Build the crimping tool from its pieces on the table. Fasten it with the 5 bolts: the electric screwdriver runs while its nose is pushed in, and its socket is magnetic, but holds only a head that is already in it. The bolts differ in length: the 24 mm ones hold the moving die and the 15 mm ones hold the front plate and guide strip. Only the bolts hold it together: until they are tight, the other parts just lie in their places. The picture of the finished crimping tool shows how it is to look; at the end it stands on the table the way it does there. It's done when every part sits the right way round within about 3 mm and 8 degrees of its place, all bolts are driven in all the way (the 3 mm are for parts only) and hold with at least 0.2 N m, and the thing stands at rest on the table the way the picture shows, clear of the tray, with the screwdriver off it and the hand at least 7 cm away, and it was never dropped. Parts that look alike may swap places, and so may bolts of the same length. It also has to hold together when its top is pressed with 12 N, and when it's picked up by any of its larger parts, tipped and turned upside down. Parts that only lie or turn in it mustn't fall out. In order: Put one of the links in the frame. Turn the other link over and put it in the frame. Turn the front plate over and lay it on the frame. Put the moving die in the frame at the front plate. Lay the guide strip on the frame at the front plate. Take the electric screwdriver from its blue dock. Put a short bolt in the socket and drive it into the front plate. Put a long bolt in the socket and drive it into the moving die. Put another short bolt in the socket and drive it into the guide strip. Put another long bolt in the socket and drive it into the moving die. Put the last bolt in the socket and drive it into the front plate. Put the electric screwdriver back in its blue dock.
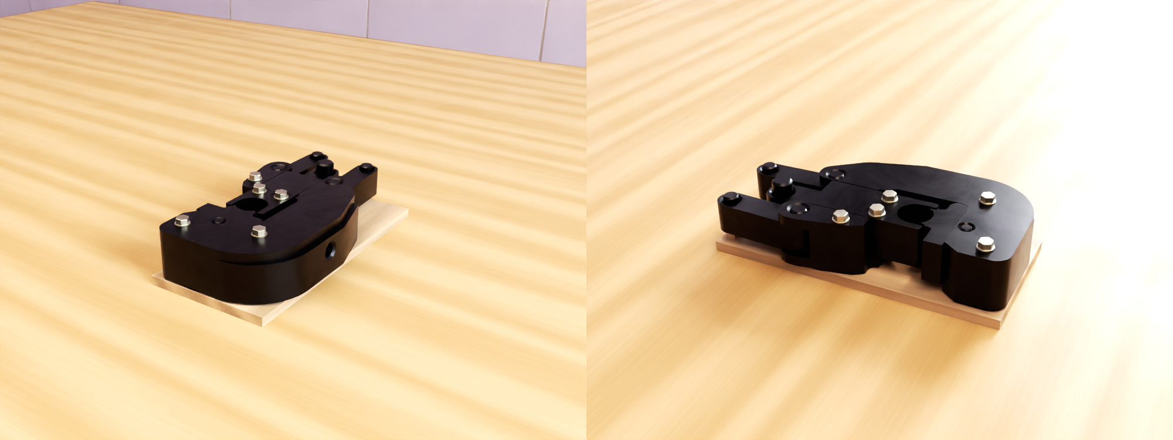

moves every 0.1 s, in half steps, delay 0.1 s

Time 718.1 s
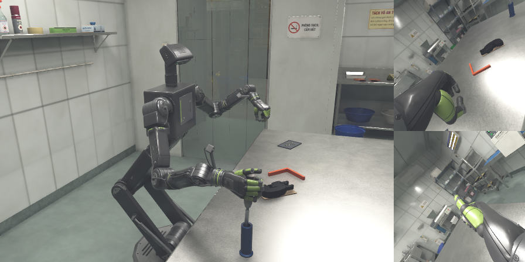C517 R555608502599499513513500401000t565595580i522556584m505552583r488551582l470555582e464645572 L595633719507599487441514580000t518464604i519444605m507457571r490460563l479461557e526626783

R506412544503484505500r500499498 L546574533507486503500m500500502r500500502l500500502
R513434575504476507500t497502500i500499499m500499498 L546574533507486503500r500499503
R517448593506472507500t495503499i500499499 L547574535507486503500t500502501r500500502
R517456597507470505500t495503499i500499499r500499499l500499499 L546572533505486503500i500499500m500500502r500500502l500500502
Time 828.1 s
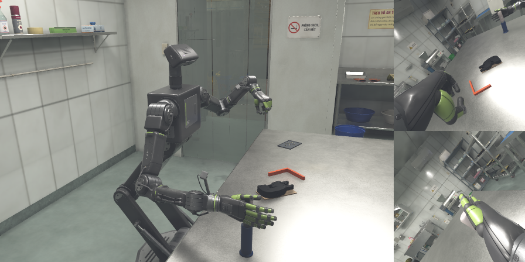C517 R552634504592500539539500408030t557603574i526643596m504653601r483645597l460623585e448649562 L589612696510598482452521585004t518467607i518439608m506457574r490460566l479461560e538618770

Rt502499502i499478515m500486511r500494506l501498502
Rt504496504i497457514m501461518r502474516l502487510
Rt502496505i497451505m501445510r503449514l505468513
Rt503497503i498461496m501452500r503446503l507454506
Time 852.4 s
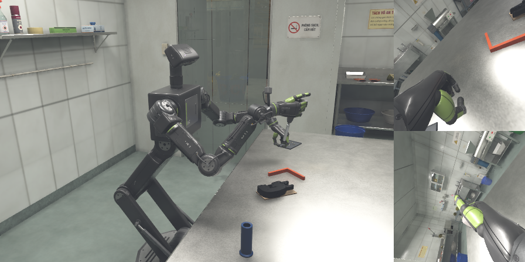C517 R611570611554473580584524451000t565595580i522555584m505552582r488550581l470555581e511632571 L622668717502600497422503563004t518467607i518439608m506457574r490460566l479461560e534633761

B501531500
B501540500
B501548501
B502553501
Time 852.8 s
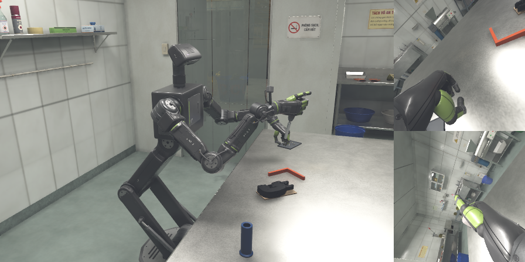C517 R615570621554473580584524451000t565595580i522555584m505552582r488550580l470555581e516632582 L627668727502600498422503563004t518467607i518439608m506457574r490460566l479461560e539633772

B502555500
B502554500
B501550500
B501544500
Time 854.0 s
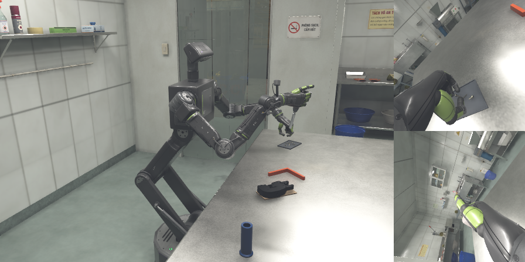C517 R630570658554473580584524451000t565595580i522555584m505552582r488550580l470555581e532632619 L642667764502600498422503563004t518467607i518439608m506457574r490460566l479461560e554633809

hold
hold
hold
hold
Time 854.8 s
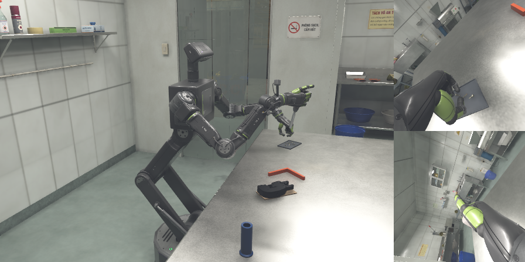C517 R631570660554474580584524451000t565595580i522555584m505552582r488550580l470555581e532632619 L642668765502600497422504563004t518467607i518439608m506457574r490460566l479461560e554633809

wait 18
L498500498
L499512494500496500500
L500526490500492500500
L498542490500490500500
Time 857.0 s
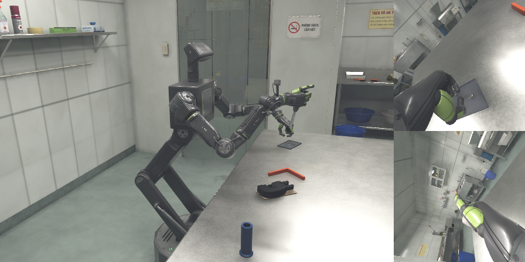C517 R631570660554474580584524451000t565595580i522555584m505552582r488550580l470555581e532632619 L642670764502600497421503561004t518467607i518439608m506457574r490460566l479461560e553635808

L496550491500490500500
L496544493
L499532496
L500524498502498498500
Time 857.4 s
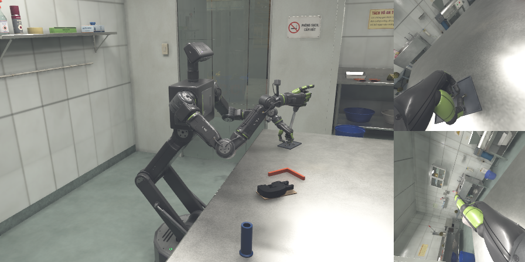C517 R631570659554474580584524451000t565595580i522555584m505552582r488550580l470555581e532632619 L642679763502600497418503557004t518467607i518439608m506457574r490460566l479461560e552638806

L500518498
L498510498500500500500
hold
hold
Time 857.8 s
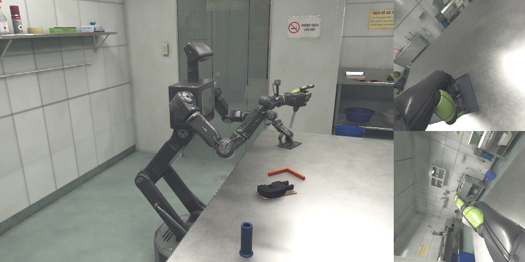C517 R631570659554474580584524451000t565595580i522555584m505552582r488550580l470555581e532632619 L643683763502600497417503556004t518467606i518439608m506457574r490460566l479461560e551639804

hold
Lt500499500
hold
Lt499499500
hold
L498500498t499500500
L498502500
hold
L498502500
Lt500501501i499500500
hold
Lt500502501
hold
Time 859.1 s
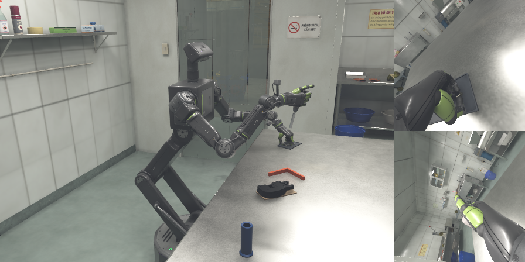C517 R631570659554474580584524451000t565595580i522555584m505552582r488550580l470555581e532632619 L643684763502600497417503556003t517466606i518440607m506457574r490460566l479461560e552639804

hold
Li499499501
hold
Lt500501501i500501500
Lt500498499i500503499m500500499r500499499l500500499
Lt501495498i501505498m500500497r500500497l500500497
Lt501494498i501506498l501500497
Lm500500497r500500497
Lt500497499m500500497r500500497l501499498
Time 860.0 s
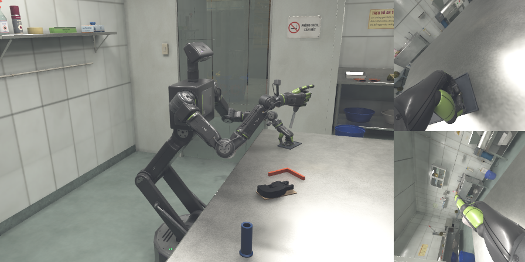C517 R631570660554474580584524451000t565595580i522555584m505552582r488550580l470555581e532632619 L643684763502600497417503556000t518461604i519445605m506457571r490460563l479461557e551639804

Li500502500m500500497l500500498
Lt500497499i500503499m500500497r500500497l500500498
Lm500500497r500500497l500500498
Lt500496499i501504499m500500497l500499498
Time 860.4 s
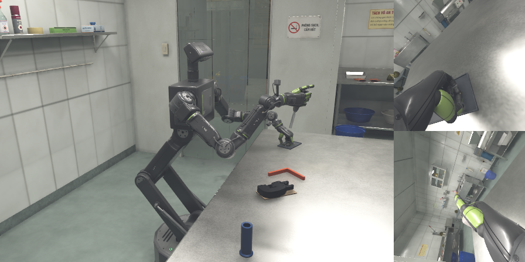C517 R631570659554474580584524451000t565595580i522555584m505552582r488550580l470555581e532632619 L643684763503600497417504556000t518460604i519445606m506457568r490460560l479460555e551639804

Lm500500497r500499498l500499498
Lr500499498l500499498
Li500505498m500499498
Lr500499499l500499499
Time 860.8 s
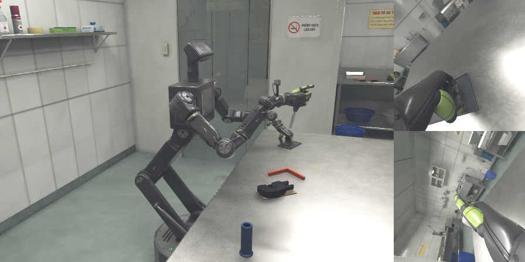C517 R631570660554474580584524451000t565595580i522555584m505552582r488550580l470555581e532632619 L643684763503600497417504556000t518460604i519446606m506457564r490459557l479459552e551639804

Lm500499499l500499499
L498496498m500499499r499498499
L498490500
L498480500
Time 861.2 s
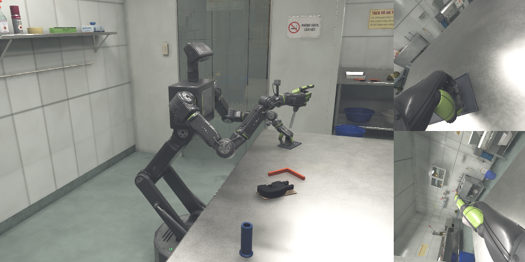C517 R631570660554474580584524451000t565595580i522555584m505552582r488550580l470555581e532632619 L643684763502600497417503556000t518460604i519446607m506455563r490458556l478458551e552639804

L498470498t501496499
L498466498i501505498
L498468498t501495498
L498476498i501505497
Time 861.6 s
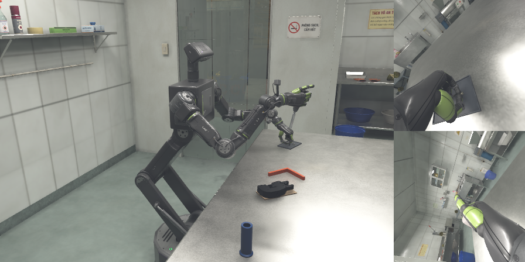C517 R631570660554474580584524451000t565595580i522555584m505552582r488550580l470555581e532632619 L643678763503600498417503556000t518460605i519446607m506455562r490457556l478458551e552637806

L498488498
hold
hold
hold
hold
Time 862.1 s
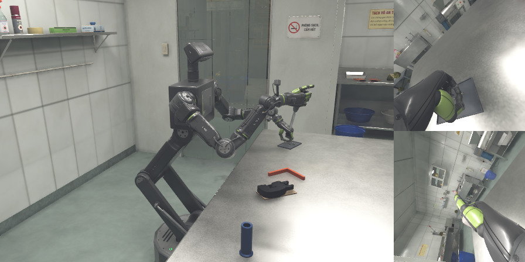C517 R631570660554474580584524451000t565595580i522555584m505552582r488550580l470555581e532632619 L643676763502600497417503556000t518460605i519446607m506455562r490457556l478458551e553637806

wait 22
Lt500495498
hold
hold
hold
Li501506496
hold
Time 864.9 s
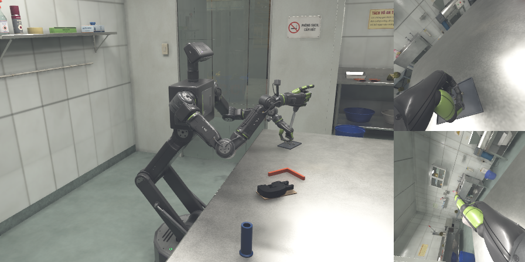C517 R631570660554474580584524451000t565595580i522555584m505552582r488550580l470555581e532632619 L643676763502600497417503556000t518460605i519446607m506455562r490457556l478458551e553637806

hold
hold
hold
hold
hold
hold
hold
hold
hold
hold
hold
hold
hold
hold
hold
hold
hold
hold
Lt501496498
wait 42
Lt500496499
hold
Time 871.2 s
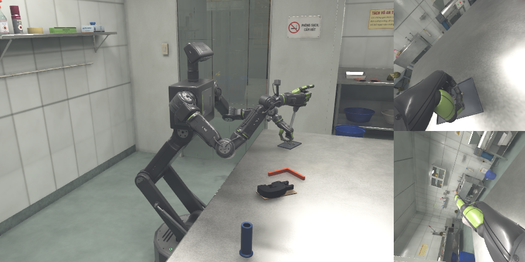C517 R631570660554474580584524451000t565595580i522555584m505552582r488550580l470555581e532632619 L643676763502600497417503556000t518460605i519446607m506455562r490457556l478458551e553637806

hold
hold
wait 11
L498492500502498500500t501494497i502508494m500500501
L504478507504492499500t502490494i503512491
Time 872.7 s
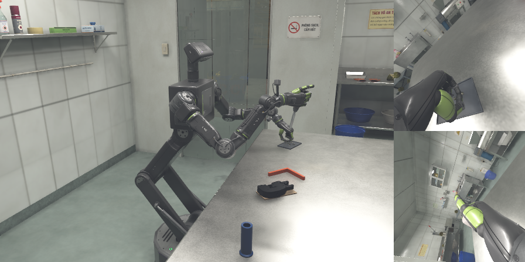C517 R631570660554474580584524451000t565595580i522555584m505552582r488550580l470555581e532632619 L643676763502600498417503556000t518460606i519446607m506455563r490457556l478458551e553637806

L509460514506486501500t502489494
L513438524509478502500t501488494i502513491
L517422529511472502500m500500499
L519416529512468499500
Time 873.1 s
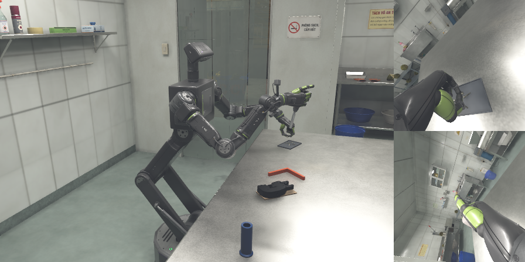C517 R631570660554474580584524451000t565595580i522555584m505552582r488550580l470555581e532632619 L645667767502600503411500545000t518459606i519446607m506455563r490457556l478458551e555634807

L522416526512466497500
L523418521507464496500
L524420515505464493500i503513490
L523426511504464489500
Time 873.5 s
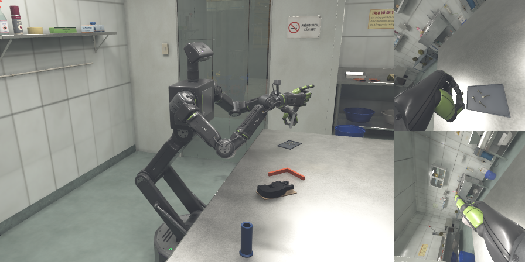C517 R631570659554474580584524451000t565595580i522555584m505552582r488550580l470555581e532632619 L651647773502599510402500517000t518459606i519446607m506455562r490457556l478458551e564628806

L522432505499466488500
L522436497497468486500
L520438489494468483500
L519444483492470481500
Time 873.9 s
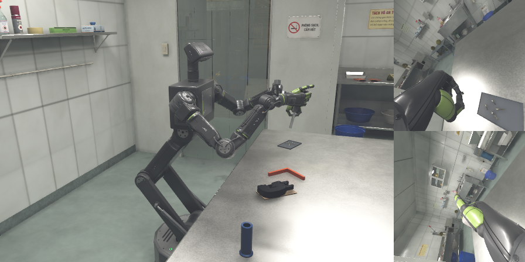C517 R631570660554474580584524451000t565595580i522555584m505552582r488550580l470555581e532632619 L657634773510599509401511492000t518459606i519446607m506455562r490457556l478458551e570626801

L518450478489472480500
L516454472487474476500
L515458466484476475500
L513462458482480475500
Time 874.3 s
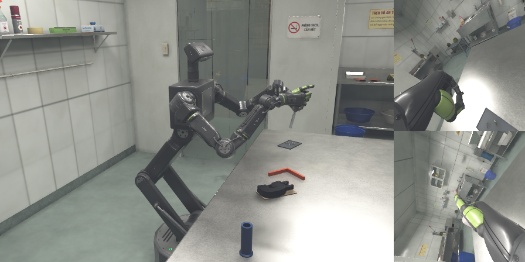C517 R631570659554474580584524451000t565595580i522555584m505552582r488550580l470555581e532632619 L662624767525597503408525471000t518459606i519446607m506455562r490457556l478458551e574627794

L512468452480484476500
L510474443478488474500
L508476435476490475500
L505480431474494475500
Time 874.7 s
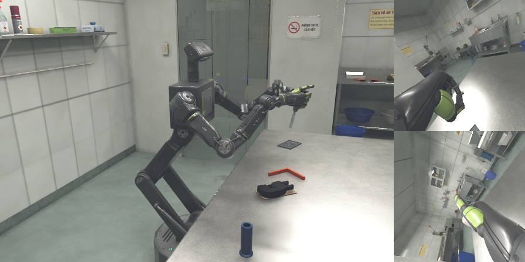C517 R631570660554474580584524451000t565595580i522555584m505552582r488550580l470555581e532632619 L666618755543590491417535457000t518459606i519446607m506455562r490457556l478458551e576631785

L501480430474496475500e496524462
L494486428472498477500
L489490423469502480500
L482496418467508483500
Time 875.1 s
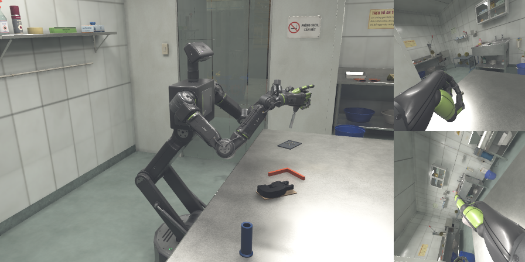C517 R631570660554474580584524451000t565595580i522555584m505552582r488550580l470555581e532632619 L666615738557578473424538448000t518459606i519446607m506455562r490457556l478458551e574637776

L477498415468510485500
L473500416468512487500e475532462
L471500414468514487500
L469504415469514489500
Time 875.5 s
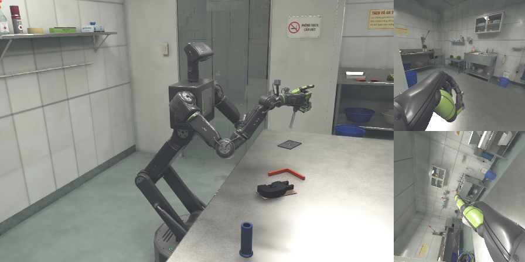C517 R631570659554474580584524451000t565595580i522555584m505552582r488550580l470555581e532632619 L662614722561564454423534446000t518459606i519446607m506455562r490457556l478458551e570643769

L466510413467516491500
L460512415468518493500e464530467
L454512420469518497500
L445514428469520501500e470520494
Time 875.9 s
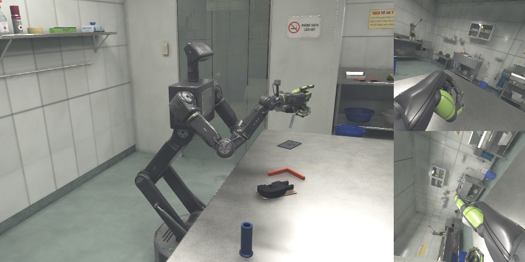C517 R631570659554473580584524451000t565595580i522555584m505552582r488550580l470555581e532632619 L653616700557545431418525449000t518459606i519446607m506455562r490457556l478458551e561651759

L440516431470524505500e474516510
L438518434473524506500
L438518432473524508500e477514505
L435520430473526508500e482510512
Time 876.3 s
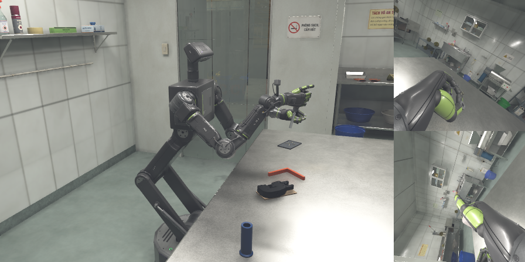C517 R631570659554474580584524451000t565595580i522555584m505552582r488550580l470555581e532632619 L642620687544532416410513458000t518459606i519446607m506455562r490457556l478458551e556654759

L436524432475526508500e477510507
L436522432474524510500e481508506
L439518436475522508500e485506505
L447516444479520507500e493502508
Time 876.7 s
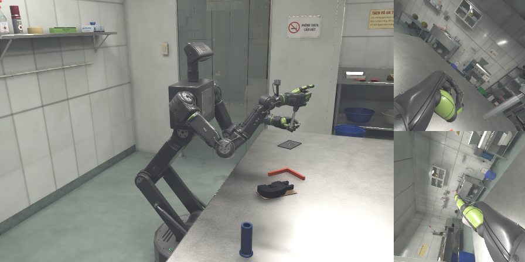C517 R631570659554473580584524451000t565595580i522555584m505552582r488550580l470555581e532632619 L626624669524515404403499475000t518459606i519446607m506455562r490457556l478458551e550657761

L457514452483518506500
L470510466487514505500e496502499
L477506479490508502500
L488502490496504501500
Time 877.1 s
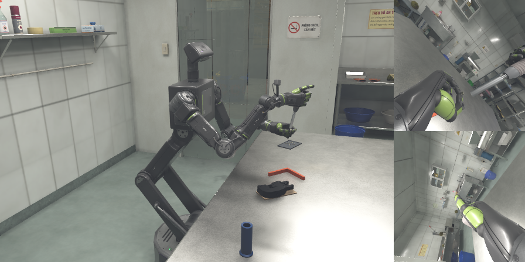C517 R631570659554473580584524451000t565595580i522555584m505552582r488550580l470555581e532632619 L619626661514506401401494485000t518459606i519446607m506455562r490457556l478458551e549658761

L495500497498502500500
hold
hold
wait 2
Lt501489494
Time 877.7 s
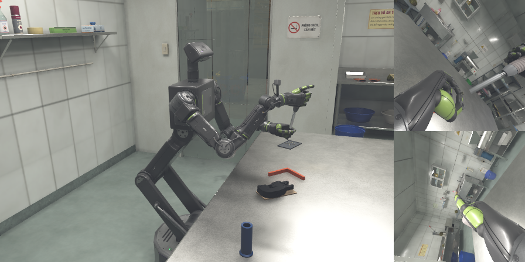C517 R631570659554473580584524451000t565595580i522555584m505552582r488550580l470555581e532632619 L618627660513504401401493486000t518459606i519446607m506455562r490457556l478458551e548658760

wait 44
L498494500500500498500
L497486495499502494500
L498478490500502492500
L498474490500502492500
L498476490
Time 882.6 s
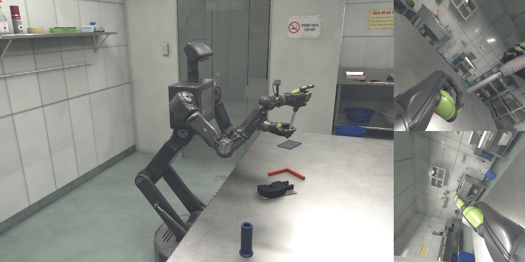C517 R631570659554473580584524451000t565595580i522555584m505552582r488550580l470555581e532632619 L618625659513504401401497487000t518459606i519446607m506455562r490457556l478458551e549658760

L497484495
L497488497
L498490498
L500490498
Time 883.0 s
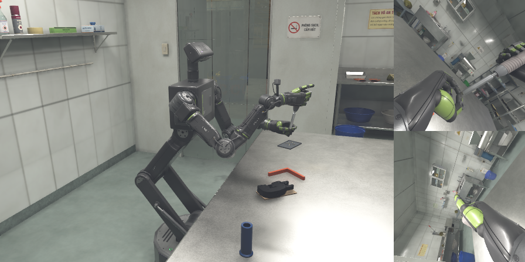C517 R630569659554474580584523451000t565595580i522555584m505552582r488550580l470555581e532631619 L618622658512504401401499488000t517459606i519446607m506455562r490457556l478458551e550657758

L498490500
L498490500498504498500t503489494
L498492498498510500500
L500494498498516502500
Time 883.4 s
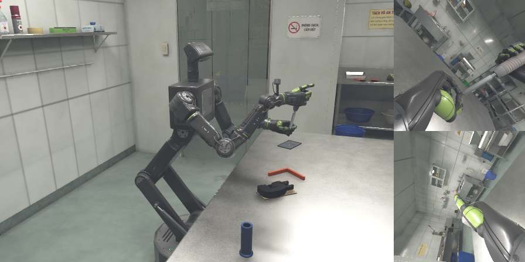C517 R630569659554474580584523451000t565595580i522555584m505552582r488550580l470555581e532631619 L618621658510503401401499490000t517459606i519446608m506455562r490457556l478458551e552656760

L500494500497520505500
L500494502497520505500
L500494502499520504500
L498494500499520504500
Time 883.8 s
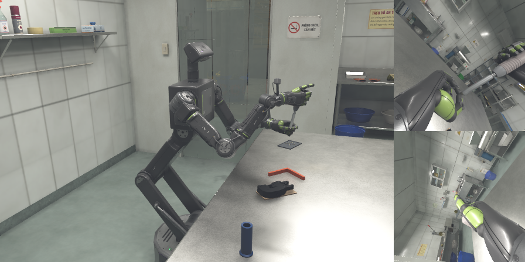C517 R631569659554475580584523451000t565595580i522555584m505552582r488550580l470555581e532631619 L618621657496501400400495504000t517459606i519446608m506455562r490457556l478458551e561650768

L500494500497520505500e554452541
L500496500497520503500
L500496500498520502500
L500494500499518504500
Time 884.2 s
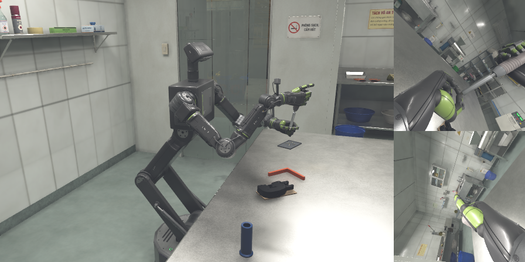C517 R630569659554475580584523451000t565595580i522555584m505552582r488550580l470555581e532631619 L617621657483498401402492517000t517459606i519446608m506455562r490457556l478458551e569643774

L500494502
hold
hold
hold
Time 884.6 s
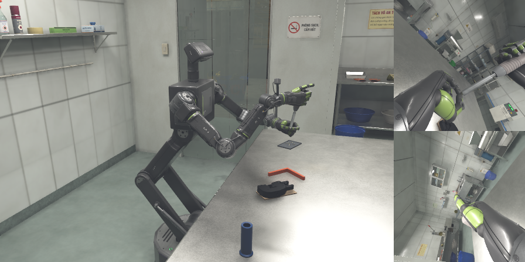C517 R630569659554474580584523451000t565595580i522555584m505552582r488550580l470555581e532631619 L617621658476497403404490525000t517459606i519446608m506455562r490457556l478458551e575636778

hold
hold
hold
hold
hold
hold
hold
hold
hold
hold
Lt503489494
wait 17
L498496498
L497498497
L497500495500508500500
L498498492498516502500
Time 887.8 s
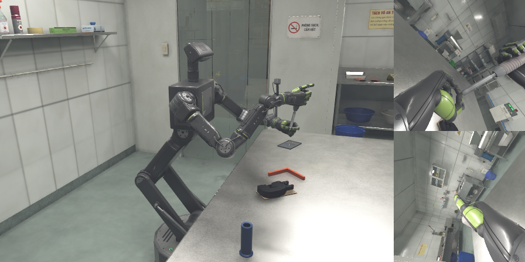C517 R631569659554474580584523451000t565595580i522555584m505552582r488550580l470555581e532631619 L617621657475497403404490525000t518459606i519446608m506455562r490457556l478458551e576634778

Ri500499498 L501496496499520504500
L500496498497520505500
L500496502497518505500
L500496502499518504500
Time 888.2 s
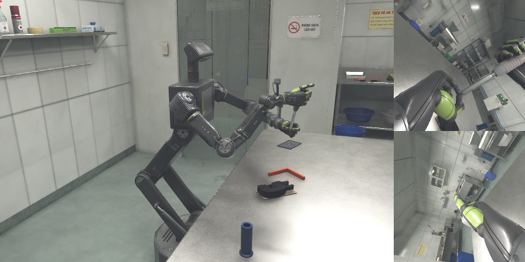C517 R631569659554475580584523451000t565595580i522554584m505552582r488550580l470555581e532631619 L617621656461494408409488539000t518459606i519446607m506455562r490457556l478458551e588613780

L500494502499520504500
L500494500499520504500
L498494500499520504500
L496496501499522504500
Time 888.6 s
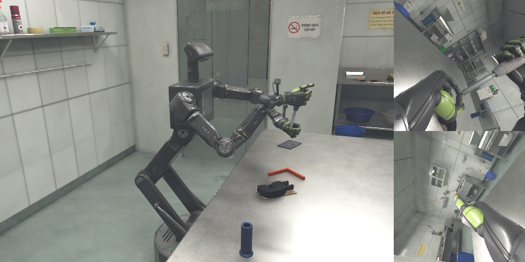C517 R631569659554475580584523451000t565595580i522554584m505552582r488550580l470555581e532631619 L617621657449491414415486551000t518459606i519446607m506455562r490457556l478458551e594597776

L496496501500516502500
hold
hold
hold
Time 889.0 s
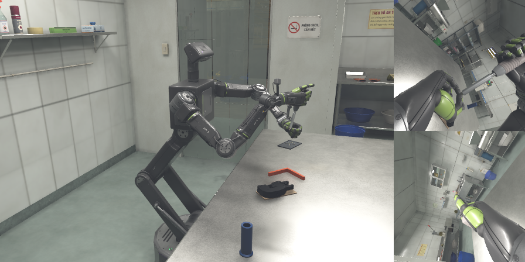C517 R631569659554474580584523451000t565595580i522554584m505552582r488550580l470555581e532631619 L617621658442490419420485559000t518459606i519446607m506455562r490457556l478458551e595594773

hold
hold
hold
L498494498500500500500
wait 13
Lt503488493
hold
hold
hold
hold
hold
hold
hold
L496496499
L496498499
L495498497500502500500
L495496497498510502500
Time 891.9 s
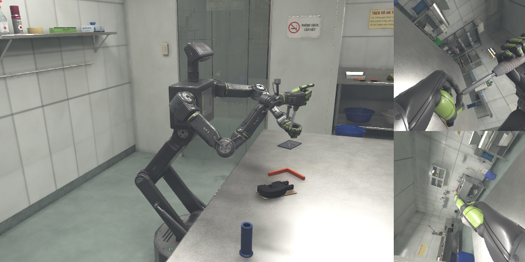C517 R631569659554474580584523451000t565595580i522554584m505552582r488550580l470555581e532631619 L616621658442489419420485559000t518459606i519447607m506455562r490457556l478458551e595594773

L497496497499518504500t502487492i502510494
L497502497499520504500
Rr500499499 L497500497497520505500
L498500498497520505500i502511494
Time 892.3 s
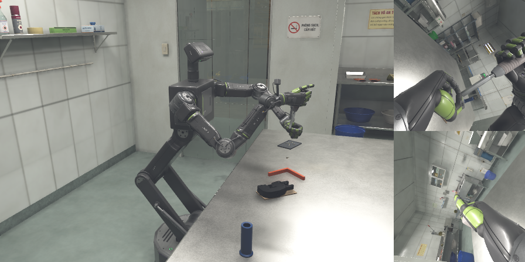C517 R631570659554475580584524451000t565595580i522554584m505552582r488550580l470555581e532631619 L616621657433486427429484568000t518457605i520448606m506455562r490457556l478458551e596592766

L496498499499520504500
L496498499499520504500
Rr500500499 L498498498497520505500i502512493
L498498500497520505500t502487492
